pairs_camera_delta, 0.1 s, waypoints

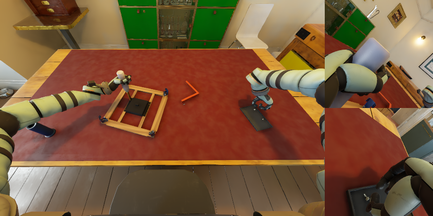R 542 -1 618, 5 59 81, 78 48 -40, 2, tips 15 29 91, 15 50 91, 5 37 62. L -146 -128 526, 97 17 -18, -24 84 -49, 0, tips 30 -55 85, 16 -29 61, 5 -28 60. Base. Head 0 46. Camera 542, 0 -55 -84

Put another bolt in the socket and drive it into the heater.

R: position x=+0 y=+0 z=+0 rotation rx=+0.2 ry=-0.2 rz=+0.1 grip=+1 thumb thumb_x=+0 thumb_y=+0 thumb_z=+0 index index_x=+0 index_y=-1 index_z=+0 middle middle_x=+0 middle_y=+0 middle_z=+0 | L: position x=-1 y=+2 z=+4 rotation rx=+0.7 ry=+0.5 rz=-0.2 thumb thumb_x=-2 thumb_y=-4 thumb_z=-2 index index_x=+2 index_y=-9 index_z=-16 middle middle_x=-1 middle_y=-10 middle_z=-13 | base forward=+0 left=+0 turn_left=+0.0 | head pan=-0.1 tilt=+0.0
